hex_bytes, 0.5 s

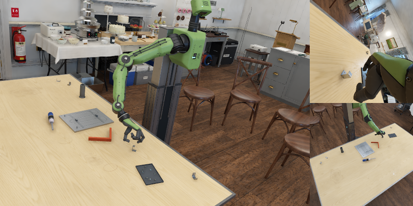R 4 838 1305, 4 84 -54, 98 -13 -14, 25, tips 17 19 107, 17 74 108, 6 44 74, -10 41 66. Base. Camera 1657, 6 40 91, 99 -15 0

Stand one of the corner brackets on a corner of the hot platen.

84A7E581B8107F881BBD1800800800800800800800800800800800800800800800
